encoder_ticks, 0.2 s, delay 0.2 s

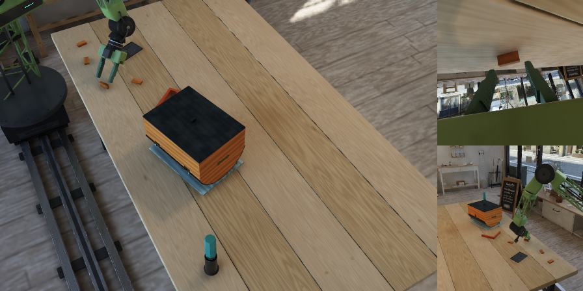R joints -15 52 109 -65 50 -25, 818 34 39, 10 -70 -71, 99 15 0, 56. Torso joints 617. Base. Camera 2119 -800 1368, -40 49 -77, 78 62 -1
1873,2635,3293,1304,2622,1767,56,617,0,0,2048

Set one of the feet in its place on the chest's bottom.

1874,2654,3292,1290,2616,1788,56,617,0,0,2048
